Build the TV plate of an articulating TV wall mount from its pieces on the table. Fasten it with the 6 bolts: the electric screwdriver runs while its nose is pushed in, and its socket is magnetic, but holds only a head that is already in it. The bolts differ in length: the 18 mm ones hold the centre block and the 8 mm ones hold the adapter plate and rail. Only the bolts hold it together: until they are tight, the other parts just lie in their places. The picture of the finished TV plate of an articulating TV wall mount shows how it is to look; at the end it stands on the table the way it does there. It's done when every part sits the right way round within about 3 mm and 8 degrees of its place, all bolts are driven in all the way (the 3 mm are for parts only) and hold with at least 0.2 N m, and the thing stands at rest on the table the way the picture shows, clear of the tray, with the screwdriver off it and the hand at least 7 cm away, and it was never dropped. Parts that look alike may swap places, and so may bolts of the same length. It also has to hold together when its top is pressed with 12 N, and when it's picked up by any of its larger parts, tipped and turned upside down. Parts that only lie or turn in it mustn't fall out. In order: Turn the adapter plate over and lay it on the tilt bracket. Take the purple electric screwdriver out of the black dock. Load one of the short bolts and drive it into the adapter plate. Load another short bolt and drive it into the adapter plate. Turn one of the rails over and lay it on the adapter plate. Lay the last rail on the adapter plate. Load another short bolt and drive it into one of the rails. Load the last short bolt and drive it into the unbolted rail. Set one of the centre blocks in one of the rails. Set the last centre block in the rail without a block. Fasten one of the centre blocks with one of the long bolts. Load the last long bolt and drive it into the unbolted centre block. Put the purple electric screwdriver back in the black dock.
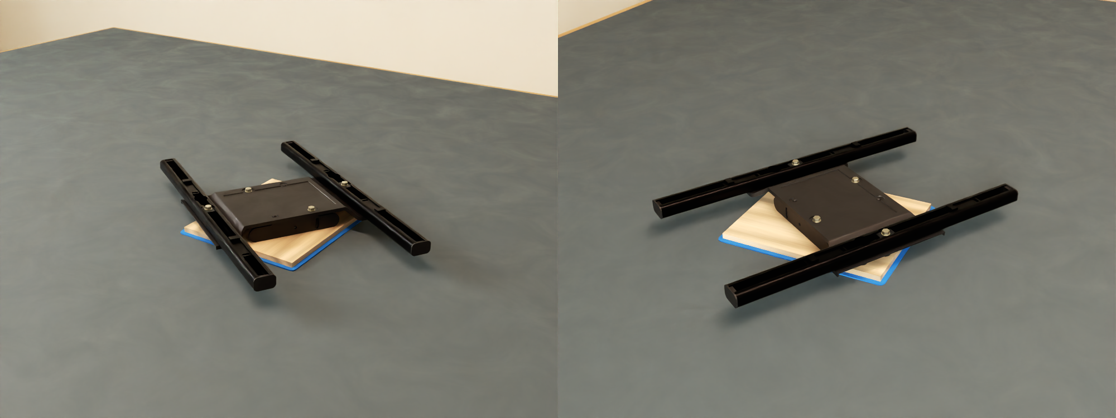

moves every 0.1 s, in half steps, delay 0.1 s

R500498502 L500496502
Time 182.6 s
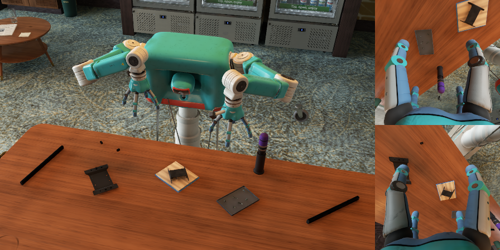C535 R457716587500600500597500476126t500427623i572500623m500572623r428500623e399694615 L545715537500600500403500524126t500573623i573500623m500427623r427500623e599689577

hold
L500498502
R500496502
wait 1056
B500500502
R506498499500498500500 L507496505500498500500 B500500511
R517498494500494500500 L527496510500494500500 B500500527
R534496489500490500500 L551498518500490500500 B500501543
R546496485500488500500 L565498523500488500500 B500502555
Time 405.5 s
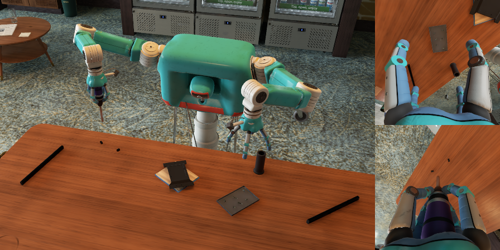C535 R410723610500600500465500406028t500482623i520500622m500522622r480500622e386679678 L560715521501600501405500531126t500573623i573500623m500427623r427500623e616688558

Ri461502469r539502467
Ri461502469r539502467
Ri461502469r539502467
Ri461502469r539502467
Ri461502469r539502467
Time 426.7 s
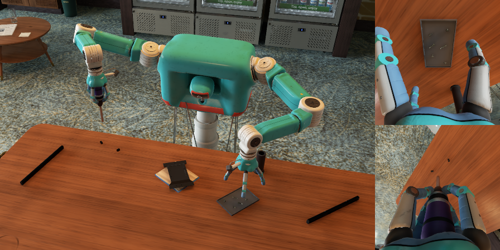C535 R410723610500600500465500406028t500481623i520500622m500522622r480500622e386678678 L561764525500600500402500518126t500573623i596500609m500427623r404500609e624707561

Ri462505469r540504465
Ri462505469r540504465
Ri462505469r540504465
Ri462505469r540504465
Ri462505469r540504465
Ri462505469r540504465
Ri462505469r540504465
Ri462505469r540504465
Ri462505470r540504465
Ri462505470r540504465
Ri462505470r540504465
Ri462505470r540504465
Ri462505470r540504465
Ri462505470r540504465
Ri462505470r540504465
Ri462505470r540504465
Ri462505470r540505465
Ri462505470r540505465
Ri462505470r540505465
Ri462505470r540505465
Ri462505470r540505465
Ri462505470r540505465 L494498500500496500500t500491500m500509500
Ri462505470r540505465 L483498499500488500500t500493502m500507503
Ri462505470r540505465 L472500497500484500500t500486503i496500503m500521504r504500503
Ri462505470r540505465 L470500496500482500500t500474502i495500504m500540501r505500504
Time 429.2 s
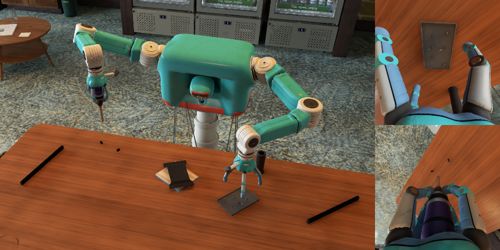C535 R410723610500600500465500406028t500481623i520500622m500522622r480500622e386678678 L559765524500600500401500512119t500566624i596500609m500434625r404500609e623707560

Ri462505470r540505465 L467500495500482500500t500474501i495500504m500541498r505500504
Ri462505470r540505465 L467500495500480500500t500470496i495500504m500544489r505500504
Ri462505470r540505465 L467502495500480500500t500479493i495500504m500527486r505500504
Ri462505470r540505465 L468502496500482500500t500477489i494500504m500522484r506500504
Ri462505470r540505465 L468506496498482501500t500484486i494500504m500514474r506500504
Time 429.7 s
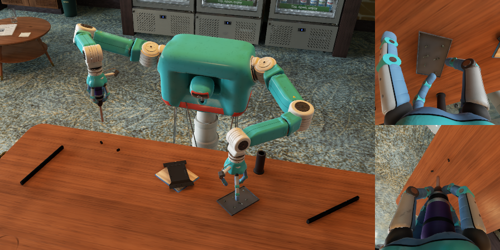C535 R410723610500600500465500406028t500481623i520500622m500522622r480500622e386678678 L550766522500600501400500494024t500526622i589500615m500489616r411500615e614709558

Ri462505470r540505465 L470512496498482501500t500478472i494500504m500514474r506500504
Ri462505470r540505465 L474526497500486500500t500489483i494500503m500503491r506500503
Ri462505470r540505465 L483542499500490500500t500494491i494500503m500499504r506500503
R501494502i462505470r540505465 L492546500t500494498i494500503m500501510r506500503
Ri462505470r540505465 L498540501t500505507i512500492m500485516r488500492
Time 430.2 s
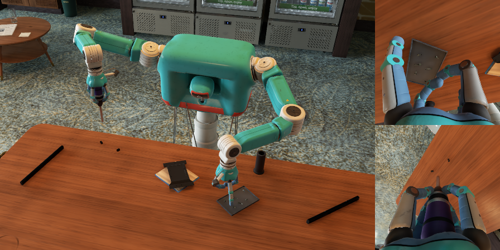C535 R410723610500600500465500406028t500481623i520500622m500522622r480500622e386678678 L543774521500600500402500481000t500508603i580500620m500502594r420500620e606713557

Ri462505470r540505465 L501524502t500506506i513500492m500485514r487500492
Ri462505470r540505465 L501508502t500506504r488500492
Ri462505470r540505465 Li508500494m500491507r492500494
Ri462505470r540505465 Li506500495r494500495
Ri462505470r540505465
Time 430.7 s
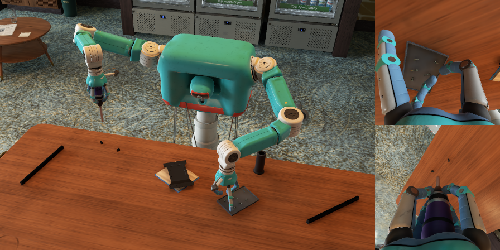C535 R410723610500600500465500406028t500481623i520500622m500522622r480500622e386678678 L543779521500600500402500481013t500514611i593500611m500487610r407500611e605716557

Ri462505470r540505465
Ri462505470r540505465
Ri462505470r540505465
Ri462505470r540505465
Ri462505470r540505465
Ri462505470r540505465
Ri462505470r540505465
Ri462505470r540505465
Ri462505470r540505465
Ri462505470m499458465r540505465
Ri462505470m499458465r540505465
Ri462505470m499458464r540505465
Ri462505470m499458464r540505465
Ri462505470m499458465r540505465
Ri462505470m499458465r540505465
Ri462505470m499458465r540505465
Ri462505470m499458464r540505465
Ri462505470m499458464r540505465
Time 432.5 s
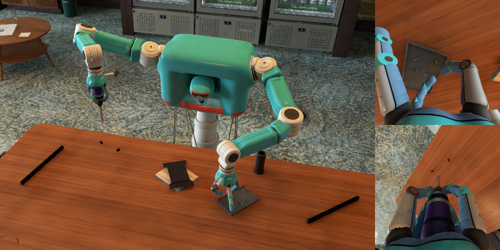C535 R410723610500600500465500406028t500481623i520500622m500522622r480500622e386678678 L543779521500600500402500481015t500514611i596500609m500486611r404500608e605716557

Ri462505470m499458464r540505465
Ri462505470m499458465r540505465
Ri462506470m499458465r540505465
Ri462506470m499458464r540505465
Ri462506470m499458464r540505465
Ri462506470m499458464r540505465 Lt500499500m500501500
Ri462506470r540505465 L502508501t500498499m500503498
Ri462506470r540505465 L502528499500498500500t500495497i497500503m500508495r502500502
Ri462506470r540505465 L502538499t500492495i495500504m500513491r504500504
Ri462506470r540505465 L500536500t500492495i495500504m500512492r505500504
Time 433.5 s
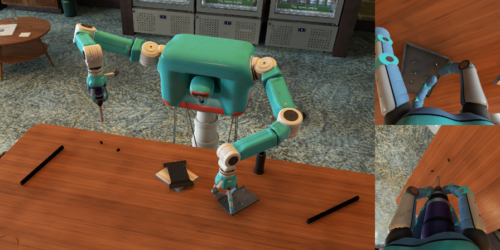C535 R410723610500600500465500406028t500481623i520500622m500522622r480500622e386678678 L543784521500600500402500480007t500511609i595500609m500491608r405500609e605718558

Ri462506470r540505465 L500524500t500503503i502500498m500495504r499500499
Ri462506470r540505465 L501510502r497500497
Ri462506471m499458465r540505465
Ri462506471m499458465r540505465
Rt500525484i462506470m499458464r540505465
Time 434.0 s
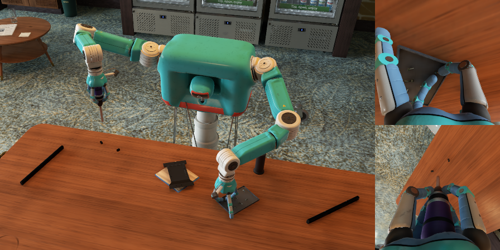C535 R410723610500600500465500406028t500481623i520500622m500522622r480500622e386678678 L543789521500600500402500480009t500512611i595500609m500489610r405500609e604721558

Ri462506470m499458464r540505465
Ri462506471m499458465r540505465
Ri462506471m499458465r540505465
Ri462506471m499458465r540505465
Ri462506471m499458465r540505465
Ri462506471m499458465r540505465 L502500501
Ri462506471m499458465r540505465 L502502501
Ri462506471m499458465r540505465 L501502502
Ri462506471m499458465r540505465 L501500502
Ri462506471m499458465r540505465 L501502502
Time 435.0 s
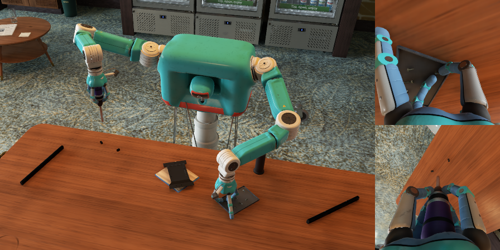C535 R410723610500600500465500406028t500481623i520500622m500522622r480500622e386678678 L543790521500600500402500480011t500512611i596500609m500488611r404500608e604721558

Ri462506471m499458465r540505465 L501502502
Ri462506471m499458465r540505465 L501502502
Ri462506471m499458465r540505465 L501498502
Ri462506471m499458465r540505465 Lt500501501
Ri462506471m499458465r540505465
Ri462506471m499458465r540505465
Ri462506471m499458465r540505465 Lt500502501
Ri462506471m499458465r540505465
Ri462506471m499458465r540505465 Lt500502502
Ri462506471m499458465r540505465
Ri462506471m499458465r540505465
Ri462506471m499458465r540505465
Ri462506471m499458465r540505465 Lt500496501m500504501
Ri462506471m499458465r540505465
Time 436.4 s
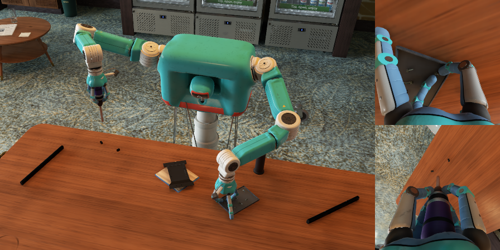C535 R410723610500600500465500406028t500481623i520500622m500522622r480500622e386678678 L543790521500600500402500480011t500512611i596500609m500488611r404500608e604722558

Ri462506471m499458465r540505465 L501500502t500495500m500505500
Ri462506471m499458465r540505465 Lt500495500m500505500
Ri462506471m499458465r540505465 Lt500495500m500505500
Ri462506471m499458465r540505465 Lt500499499m500502499
Ri462506471m499458465r540505465 Lt500498498i497500503m500504497r503500503
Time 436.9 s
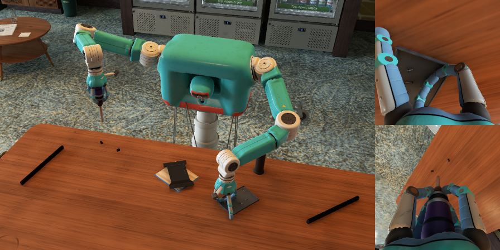C535 R410723610500600500465500406028t500481623i520500622m500522622r480500622e386678678 L543790521500600500402500480000t500505611i596500609m500494611r404500608e604722558

Ri462506471m499458465r540505465 L502496501i495500504r504500503
Ri462506471m499458465r540505465 L501490502r505500504
Ri462506471m499458465r540505465 L500482500t500497499i495500504m500504498r505500504
Ri462506471m499458465r540505465 L500480500i495500504r504500503
Ri462506471m499458465r540505465 L501486502i494500504r505500503
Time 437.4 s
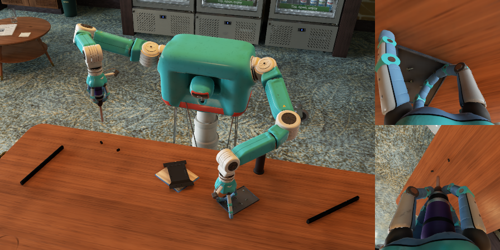C535 R410723610500600500465500406028t500481623i520500622m500522622r480500622e386678678 L543789521500600500402500480000t500505611i591500613m500494611r409500612e604721558

Ri462506471m499458465r540505465 Li496500503m500505497r505500503
Ri462506471m499458465r540505465 Lr504500503
Ri462506471m499458465r540505465 Li498500501
Ri462506471m499458465r540505465 Li499500500
Ri462506471m499458465r540505465
Ri462506471m499458465r540505465 Li499500500
Ri462506471m499458465r540505465
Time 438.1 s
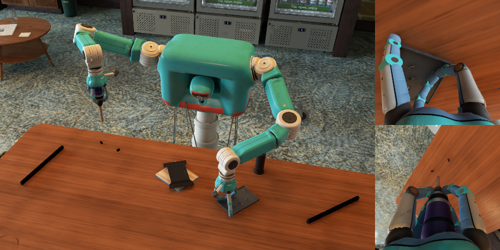C535 R410723610500600500465500406028t500481623i520500622m500522622r480500622e386678678 L543787521500600500402500480000t500505612i584500617m500494612r415500617e604720558

Ri462506471m499458465r540505465
Rt500525485i462506471m499458465r540505465
Ri462506471m499458465r540505465 Li501500500
Ri462506471m499458465r540505465
Ri462506471m499458465r540505465
Ri462506471m499458465r540505465
Ri462506471m499458465r540505465
Ri462506471m499458465r540505465
Ri462506471m499458465r540505465
Ri462506471m499458465r540505465
Ri462506471m499458465r540505465 Lm500505496
Ri462506471m499458465r540506465
Ri462506471m499458465r540506465
Ri462506471m499458465r540506465
Ri462506471m499458465r540506465
Ri462506471m499458465r540506465
Ri462506471m499458465r540506465
Ri462506471m499458465r540506465
Ri462506471m499458465r540506465 L502496501
Ri462506471m499458465r540506465 L506500500
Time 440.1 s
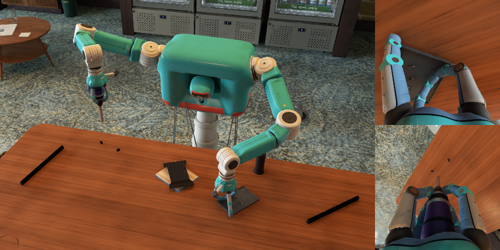C535 R410723610500600500465500406028t500481623i520500622m500522622r480500622e386678678 L543787521500600500402500480000t500505612i585500617m500494612r415500617e604720558

Ri462506471m499458465r540506465 L512504499
Ri462506471m499458465r540506465 L514506498
Ri462506471m499458465r540506465 L512506499
Ri462506471m499458465r540506465 L508504500
Ri462506471m499458465r540506465 Lm500504497
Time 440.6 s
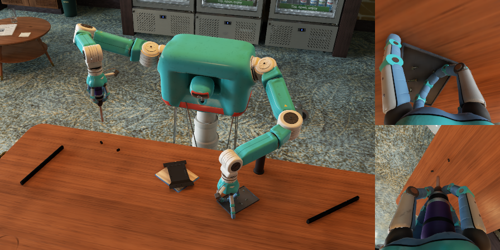C535 R410723610500600500465500406028t500481623i520500622m500522622r480500622e386678678 L545789521500600500402500480000t500505612i585500617m500494612r415500617e606721558

Ri462506471m499458465r540506465 Lt500499499m500502499
Ri462506471m499458465r540506465 Lt500501500m500499500
Ri462506471m499458465r540506465 Lt500502500m500498500
Ri462506471m499458465r540506465 Lt500504500m500496500
Ri462506471m499458465r540506465 Lt500505500m500495500
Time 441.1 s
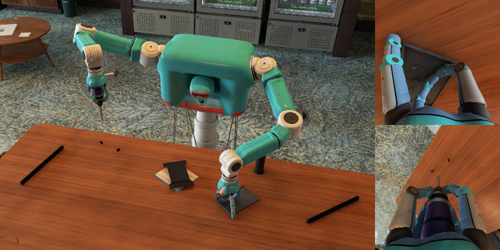C535 R410723610500600500465500406028t500481623i520500622m500522622r480500622e386678678 L546790520500600500402500480000t500506612i585500617m500493612r415500617e606721559

Ri462506471m499458465r540506465 Lt500505500i504500497m500495500r496500497
Ri462507471m499458465r540506465 Li508500495r494500496
Ri462507471m499458465r540506465 Li509500493r492500494
Ri462507471m499458465r540506465 Li509500492r492500493
Ri462507471m499458465r540506465 Li505500496r494500495
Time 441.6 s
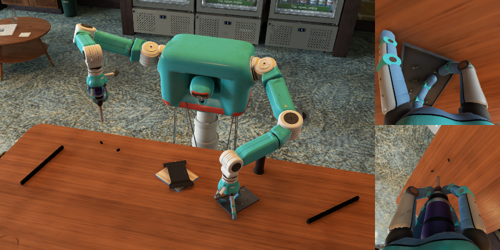C535 R410723610500600500465500406028t500481623i520500622m500522622r480500622e386678678 L546790520500600500402500480010t500512611i591500613m500488611r410500613e606721559

Ri462507471m499458465r540506465 L500496500
Ri462507471m499458465r540506465 L501496496
Ri462507471m499458465r540506465
Ri462507471m499458465r540506465
Ri462507471m499458465r540506465
